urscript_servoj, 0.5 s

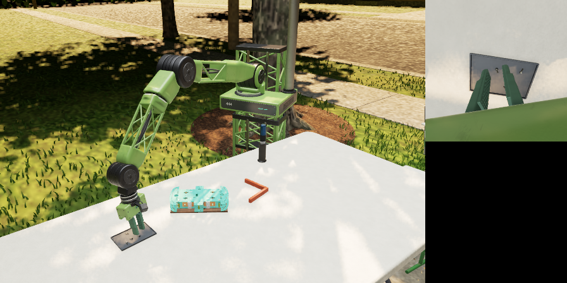R joints 1 73 64 15 45 76, 1079 20 788, -1 17 -98, 100 4 0, 25. Torso joints 786. Base. Camera 1859 820 1641, -78 -47 -41, -50 86 -2
servoj([0.0221, 1.2668, 1.1186, 0.2554, 0.7902, 1.3278])
rq_move(193)
set_torso([0.786])
set_base([0.000, 0.000, 0.0000])

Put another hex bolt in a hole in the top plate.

servoj([0.0173, 1.2863, 1.1126, 0.2591, 0.7770, 1.3227])
rq_move(222)
